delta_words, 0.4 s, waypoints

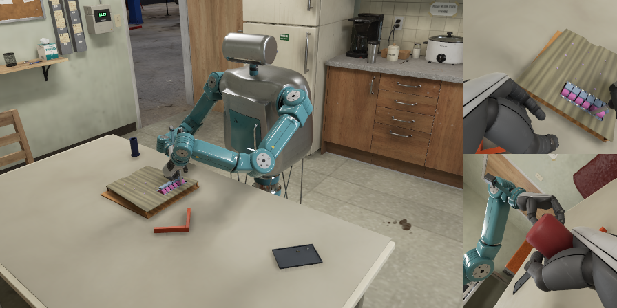R -183 720 1501, 94 0 -34, -34 6 -94, 0, tips 35 65 102, 20 39 66, 5 39 65. L -217 721 1355, 28 68 68, 85 -50 15, 14, tips 15 -26 124, 15 -68 125, 7 -44 74. Base. Camera 899, -1 43 90, 100 3 0

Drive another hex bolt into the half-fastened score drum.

R down 2 away 1 tipaway 0t500501499i501509492m501508493 L right 0 tipaway 0 close 1t500500500i500501500m500500500 B500501500
